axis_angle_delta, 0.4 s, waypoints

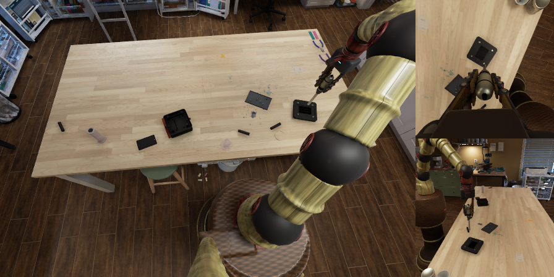R 582 -419 277, -1 0 -100, -95 -30 1, 32. Base. Camera 39 180 975, 41 -4 -91, -9 -100 0

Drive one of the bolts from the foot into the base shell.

position: -0.1 0.1 -0.9; rotation: -0.97 -0.26 -0.04 0.1; gripper: 0.0
base: 0.0 0.0 0.0
